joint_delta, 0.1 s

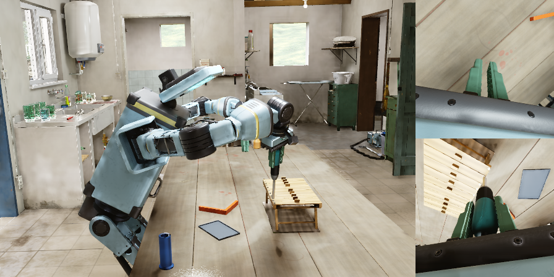R joints 137 57 -92 88 -64 92 83, 533 -311 1044, -1 33 -95, -75 -62 -21, 31. L joints 132 63 -98 112 -70 76 -3, 470 253 959, 0 -34 -94, -77 -60 22, 10. Torso joints 378. Base. Camera 319 -1681 1416, -2 98 -20, 100 1 -3

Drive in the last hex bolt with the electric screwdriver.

R526461486518458529551469 L500500500500500499500500
